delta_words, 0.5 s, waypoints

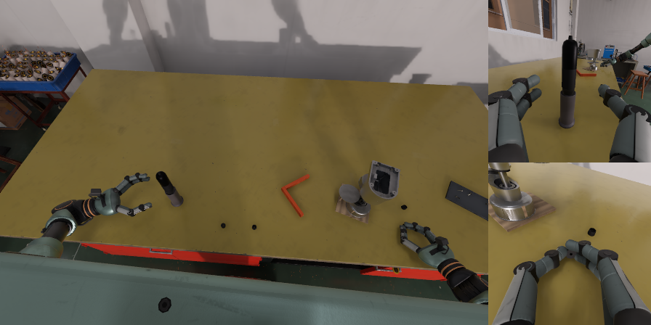R 579 775 221, -14 47 87, 94 -20 26, 3, tips 0 -12 145, 12 2 144, -12 14 147. L -328 658 308, 94 -2 33, 33 0 -95, 89, tips 0 54 146, 12 -53 147, -12 -52 147. Base. Camera 799, 0 84 54, 100 0 0

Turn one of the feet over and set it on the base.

R down 3 tipaway 7 cw 1 tipleft 1 close 3t500505498i500500500m500490496 L right 0 tipaway 0 open 1t500500500i500500500m500500500 B500500500
